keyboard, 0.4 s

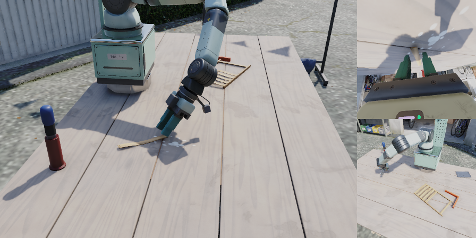R -50 598 1014, -56 79 -25, 41 0 -91, 32. Camera 634, 0 48 88, 100 0 0

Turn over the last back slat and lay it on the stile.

> a1 f14
